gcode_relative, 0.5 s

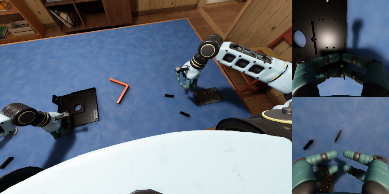R 386 -266 865, -2 21 -98, 100 9 0, 10, tips 19 -13 109, 19 13 109, -19 13 109, -19 -13 109. L 321 349 772, 0 -12 -99, -100 -6 1, 1, tips 19 9 109, 19 -8 108, -19 -12 109, -19 12 109. Base. Camera 113 -14 1360, 43 -10 -90, -22 -97 0

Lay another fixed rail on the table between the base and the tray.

T1 G91 G1 X0.0 Y0.0 Z0.0 A0.0 B0.0 C0.0 S10.0
T2 G91 G1 X0.1 Y-0.7 Z1.0 A0.0 B0.0 C0.0 S20.1
T2 M100 (thumb) 0.0 2.7 0.0
T2 M100 (index) 0.0 -3.3 -0.3
T2 M100 (middle) 0.0 -4.2 0.5
T2 M100 (ring) 0.0 2.4 0.1
